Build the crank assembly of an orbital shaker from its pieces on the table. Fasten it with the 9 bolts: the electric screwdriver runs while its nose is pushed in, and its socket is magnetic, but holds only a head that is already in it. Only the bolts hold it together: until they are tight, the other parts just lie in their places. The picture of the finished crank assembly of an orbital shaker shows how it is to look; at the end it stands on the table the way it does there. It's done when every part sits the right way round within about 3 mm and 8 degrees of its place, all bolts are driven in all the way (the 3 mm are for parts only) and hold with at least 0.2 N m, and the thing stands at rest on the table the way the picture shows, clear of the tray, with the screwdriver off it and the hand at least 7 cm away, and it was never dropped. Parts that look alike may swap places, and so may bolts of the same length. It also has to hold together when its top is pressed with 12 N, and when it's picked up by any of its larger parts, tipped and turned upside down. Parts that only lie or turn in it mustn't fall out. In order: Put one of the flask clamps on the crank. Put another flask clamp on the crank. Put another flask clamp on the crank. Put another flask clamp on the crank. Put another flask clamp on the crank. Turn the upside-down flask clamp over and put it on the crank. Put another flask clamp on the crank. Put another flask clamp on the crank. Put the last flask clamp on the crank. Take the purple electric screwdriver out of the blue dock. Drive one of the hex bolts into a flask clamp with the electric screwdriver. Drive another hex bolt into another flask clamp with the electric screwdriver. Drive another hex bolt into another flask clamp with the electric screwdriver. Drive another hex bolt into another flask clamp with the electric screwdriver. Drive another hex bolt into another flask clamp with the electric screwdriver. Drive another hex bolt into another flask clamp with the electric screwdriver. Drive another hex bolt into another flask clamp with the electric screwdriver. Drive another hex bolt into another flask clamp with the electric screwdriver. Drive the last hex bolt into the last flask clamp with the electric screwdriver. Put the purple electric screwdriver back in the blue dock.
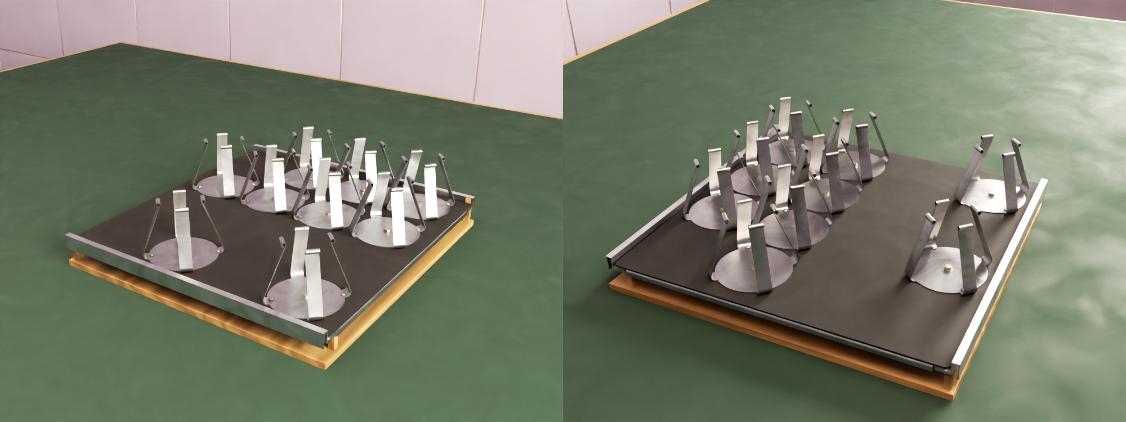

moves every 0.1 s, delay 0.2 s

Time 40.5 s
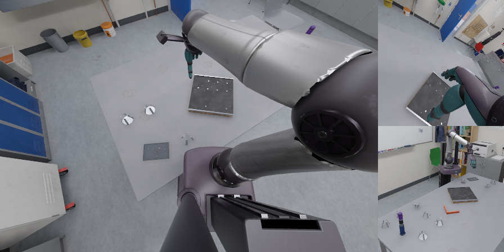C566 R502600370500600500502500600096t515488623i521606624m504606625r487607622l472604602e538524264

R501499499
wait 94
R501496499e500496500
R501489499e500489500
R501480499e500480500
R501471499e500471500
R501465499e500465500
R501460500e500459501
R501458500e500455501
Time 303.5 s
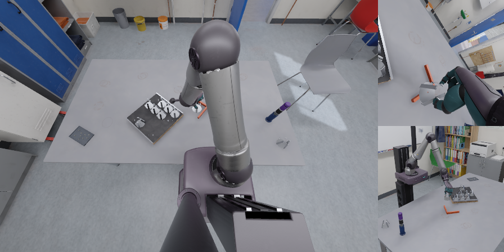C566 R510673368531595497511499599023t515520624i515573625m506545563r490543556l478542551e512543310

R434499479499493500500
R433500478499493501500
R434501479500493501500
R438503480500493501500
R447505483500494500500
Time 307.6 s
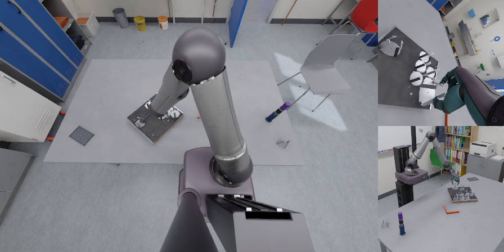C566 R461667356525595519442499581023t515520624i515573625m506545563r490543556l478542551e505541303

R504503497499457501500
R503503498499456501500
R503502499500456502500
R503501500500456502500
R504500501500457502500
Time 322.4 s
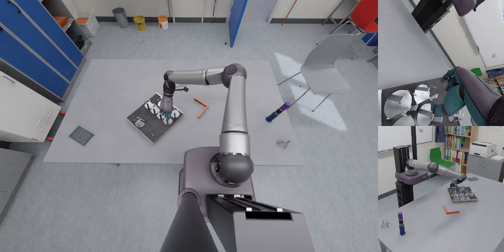C566 R465681355471596496502497400042t514507624i515586625m506543574r490540566l479539559e546597350

R563496508500526497500
R566498506499528497500
R567499504499528497500
R567499503499528497500t500499500i500501500
R568499503499528497500
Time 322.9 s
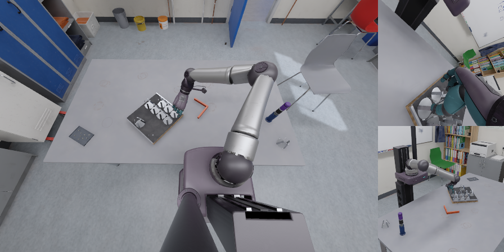C566 R488678359475597505469497405042t514507624i515586625m506543574r490540566l479539559e569589342

R568499503499528497500
R568498501498528498500
R568499498498527498500
R567499496498527498500
R566499495498526498500
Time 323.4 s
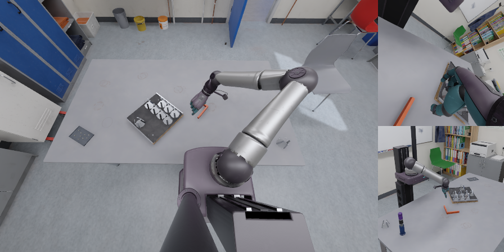C566 R515678360482598512434497425043t514507624i515587625m506543574r490540566l479539559e591581326

R565498495498526498500
R564499494498526498500
R564499493498525498500
R563499491498525498500
R563500489498525498500
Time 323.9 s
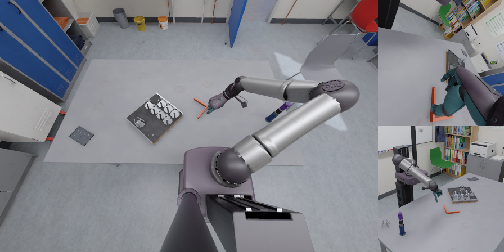C566 R542678359489598515411497454043t514507624i515587625m506543574r490540566l479539559e605576307

R563500487497526499500
R563500485497526499500
R563500484497525499500
R562500483498525499500
R561500482498525499500
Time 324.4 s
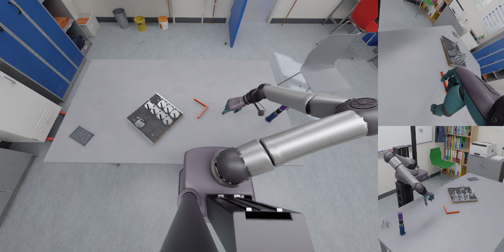C566 R568678354496599514401498488043t514507624i515587625m506543574r490540566l479539559e611572288

R560500480498525500500
R559500479497525500500
R559500478497526500500
R558500477497526500500
R559500475498526500500
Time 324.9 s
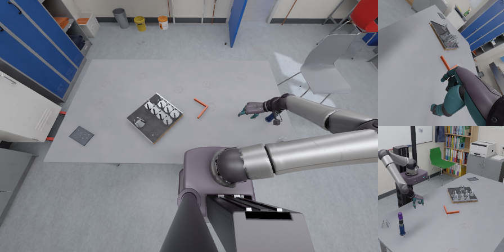C566 R593678346501599511403498523043t514507624i515587625m506543574r490540566l479539559e614571272

R559500473498526501500
R560499471498526501500
R560500469497527501500
R560500468497527501500
R561501467497528501500
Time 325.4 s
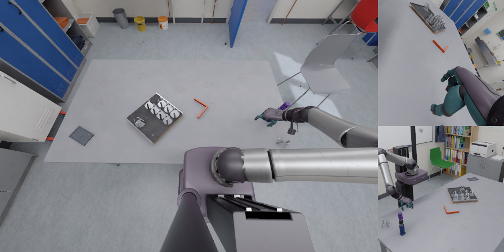C566 R617678336502600506418498557043t514507624i515587625m506543574r490540566l479539559e614570259

R560501466498528502500
R558501464498528502500
R555499463498528502500
R552498462498527501500
R544497466499523501500
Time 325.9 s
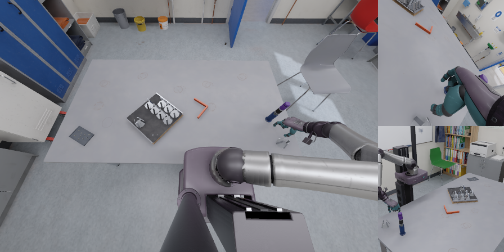C566 R642679322501600502446499584043t514507624i515587625m506543574r490540566l479539559e613572249

R533498473499518501500
R520499484499511501500
R510500492
R503500498500502500500
hold
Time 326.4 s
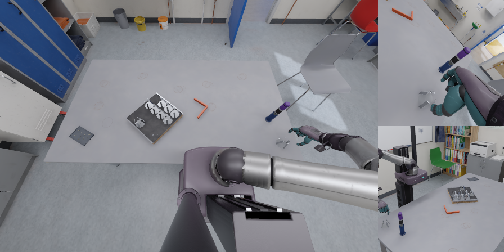C566 R656678311499600500471500596043t514507624i515587625m506543574r490540566l479539559e612573243

hold
R499499500
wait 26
R499501500500501499500
R500505501501502496500
R500512502502505492500e498498496
R501522504503510486500
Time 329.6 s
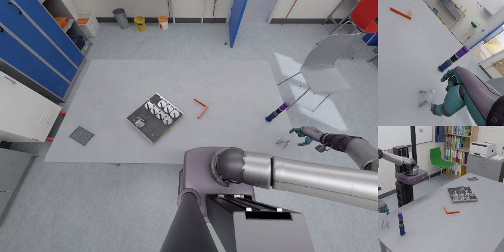C566 R657678310499600500472500596043t514507624i515587625m506543574r490540566l479539559e612573243

R501531504503513482500
R501537505503514480500
R500538504503513481500
R499534504502509486500
R498528502501506491500
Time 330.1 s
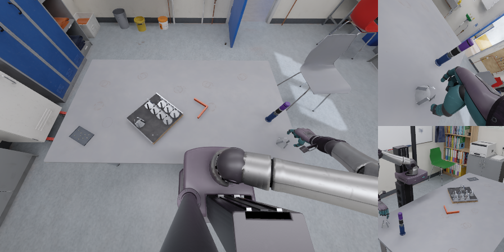C566 R659687312517598502485500599043t514507624i515587625m506543574r490540566l479539559e612575239

R498521502
R498514501
hold
hold
hold
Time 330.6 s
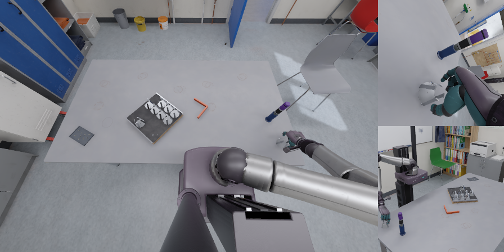C566 R659699313530595502493500600043t514507624i515587625m506543574r490540566l479539559e615584235

R499500500
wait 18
Rt501502500i500498500
Rt501513500i500488500
Ri500488500
Rt500512500i500488500
Rt500509500i500495500
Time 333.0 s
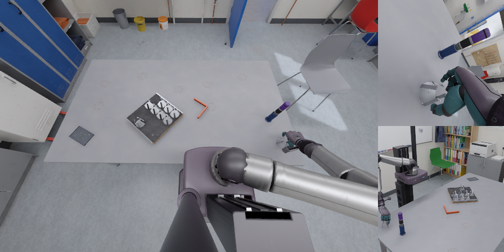C566 R659699313530595502493500600039t515509624i515584625m506543574r490540566l479539559e615585235

Rt500497500i500499500
Rt500501500i500495499m500500499r500500499
Rt500505499i501490498m500500497r500500497l500500498
Rt500509499i501488498l501500497
R499495500t501509499i502490499m500500497r500500497
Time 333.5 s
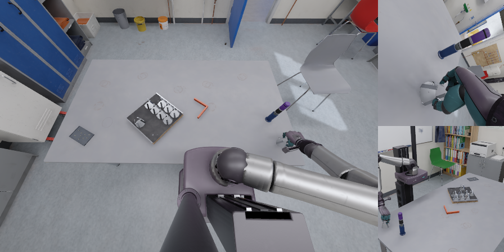C566 R659699313530595502493500600026t515517624i515574625m506543574r490540566l479539559e615585235

R500489499t501512498i501489498m500500497r500500497l501501498
R496480502i501489498m500500497r500500497l500500498
R489473508t501512498i501489498m500500497r500500497l500500498
R478472517m500500497r500500497l500500498
R466476526m500500497l500501498
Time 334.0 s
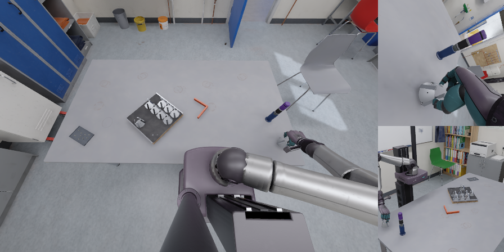C566 R658696313530595502493500600023t515520624i515571625m506543569r490540561l479540555e614582235

R456482532m500500497r500501497l500501498
R450487535m500500497l500501498
R447489535m500501498l500501498
R446489534r500501499
R445489533m500501499
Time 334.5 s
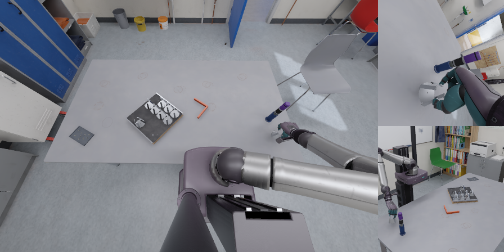C566 R644687324530595502493500600023t515519624i515571625m506543564r490541557l479541552e611572241

R443491531m500501499r499501499e497487527
R441492529r499501499
R439492527
R438491525r500501499
R438490524
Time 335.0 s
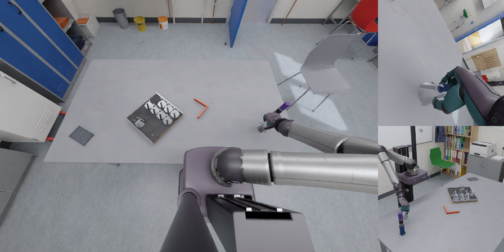C566 R622684338530595502494500600023t515519624i515571625m506545563r490542556l478542551e610565253

R438490523
R439491521r500501500e495494539
R438492520
R437493518
R436494517e492501546
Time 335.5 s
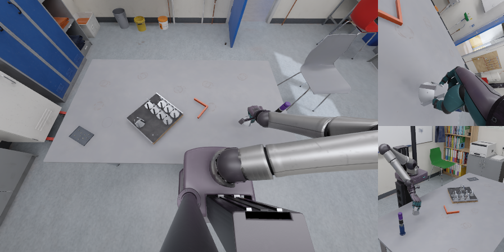C566 R597680348530595502494500600023t515519624i515571625m506545563r490543556l478542551e608561267

R435494515
R434495513
R433494511e484507553
R432494509
R432494507e478510555
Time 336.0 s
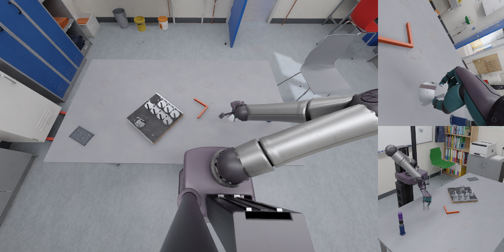C566 R571678354530595502494500600023t515520624i515571625m506545563r490543556l478542551e605561286

R433494504
R434495502e469511555
R434495500
R433496499e460514554
R433496498
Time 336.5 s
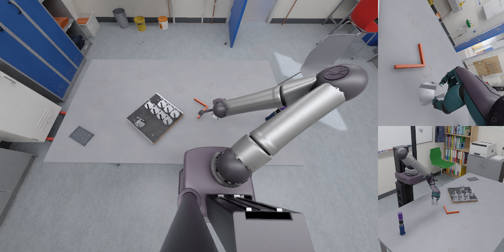C566 R544676357530595502493500600023t515520624i515571625m506545563r490543556l478542551e596564308

R433496496e452516548
R434496494t502512498
R434496491e446516540
R435496488500501500500
R435497486e440517532
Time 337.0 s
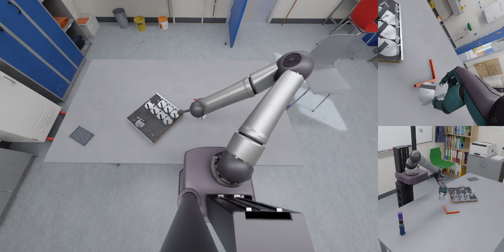C566 R517674357530595502494500600023t516520624i515571625m506545563r490543556l478542551e578570329

R436498485t500511498
R438498484
R438498482e439516517
R438498480
R437498478
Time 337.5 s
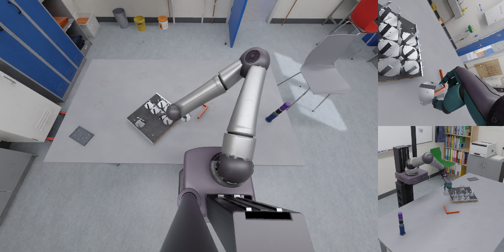C566 R491674352530595501494500600023t516520624i515571625m506545563r490543556l478542551e554576342

R438497476e436516504
R439497474
R440497473
R441498471e439516492
R441500470
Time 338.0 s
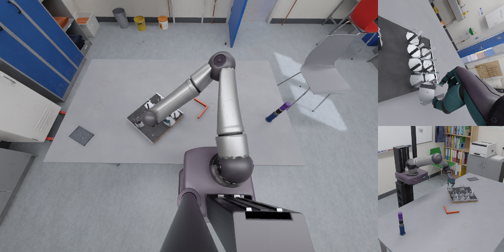C566 R466673343531595501494500600023t516520624i515571625m506545563r490543556l478542551e529581345

R444502469
R448504470
R459505474
R471506481
R484505488
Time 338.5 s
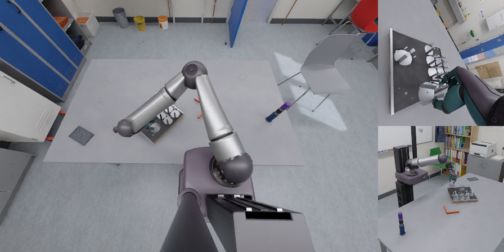C566 R443673332531595501494501600023t516520624i515571625m506545563r490543556l478542551e505587341

hold
hold
hold
hold
hold
hold
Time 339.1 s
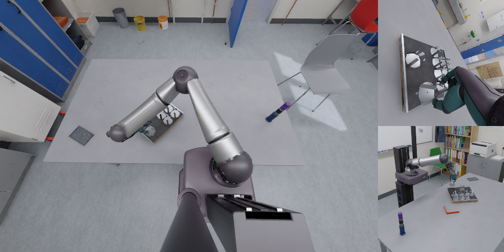C566 R437675328530595501494500600023t516520624i515571625m506545563r490543556l478542551e497590338

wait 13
Rt500511498
hold
hold
R501499499501499500500
R501499499501495500500e501502502
R501499498501489500500
R501498498500479500500
R502498498500470500500
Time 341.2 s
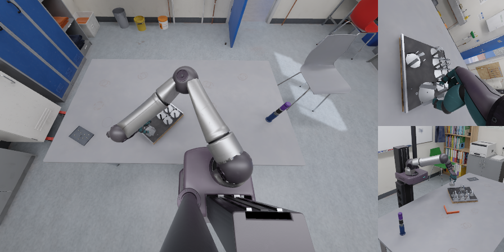C566 R437675328530595502493500600023t516520624i515571625m506545563r490543556l478542551e497590338

R503497497501463500500
R503496496501460500500e529485508
R503496496501458500500
R503496496501458500500
R504496496501458500500e540487509
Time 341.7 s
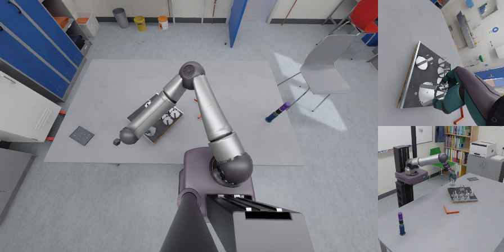C566 R437675328527595515455499589023t516520624i515571625m506545563r490543556l478542551e504586340

R504497496501458500500
R504497497501458501500
R504497497500458501500e546490506
R504498498500458501500
R504500498500461501500
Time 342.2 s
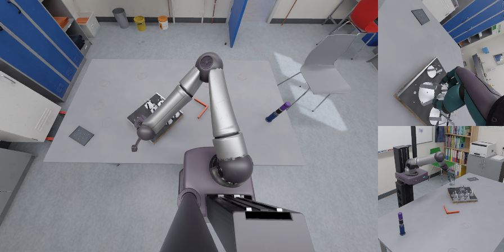C566 R437673327515595529412499548023t516520624i515571625m506545563r490543556l478542551e520580343

R503508498500467501500e529501503
R503517498500476501500
R502528499500485501500
R501534500
R501531500
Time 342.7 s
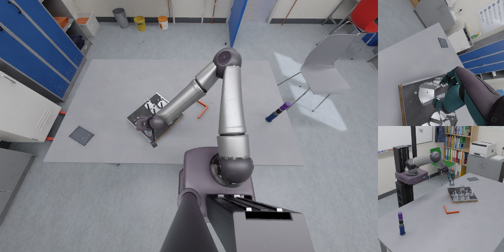C566 R437675327498594533400498499023t516520624i515571625m506545563r490543556l478542551e533578345

R501524499e498528509
R501514498
hold
hold
hold
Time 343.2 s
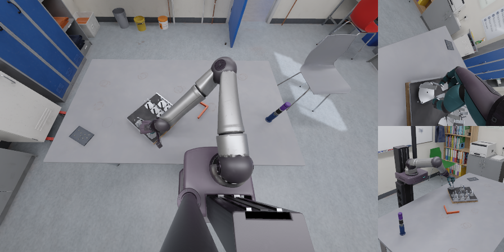C566 R438687327495595532400498493023t516520624i515571625m506545563r490543556l478542551e533589348

hold
hold
Rt501511498
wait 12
R501500500
R501502500
R501505500500501500500
R501508499
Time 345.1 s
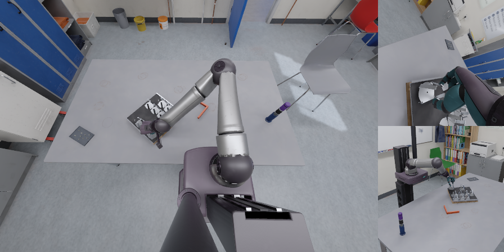C566 R437688327495594532400498493023t516520624i515571625m506545563r490543556l478542551e533591349

R501509498
R501508498
R502505499
R501503499
hold
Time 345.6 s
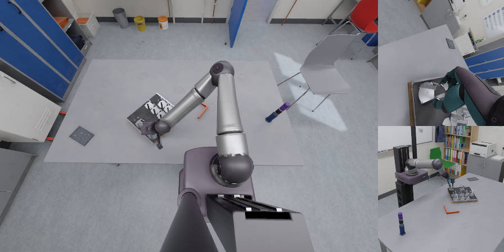C566 R438691326496595532400498494023t516520624i515571625m506545563r490543556l478542551e533593349

R501501499
hold
hold
hold
hold
hold
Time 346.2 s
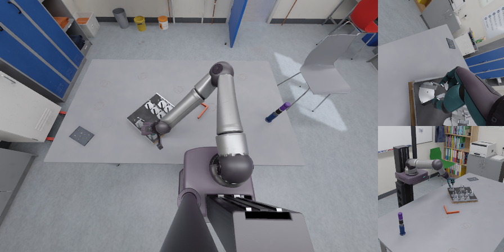C566 R438692326496595532400498494023t516520624i515571625m506545563r490543556l478542551e533594349

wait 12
Rt501508499i501492499
Rt500503500i500497500
Rt500499500i500501500
Rt500497500i500503500
Rt500495500i500505500
Rt500486500i500514500m500499505r500498504l500499501
Rt500489500m500498507r500499505l500499504
Rt500493500i500508500m500499508r500499505l500499505
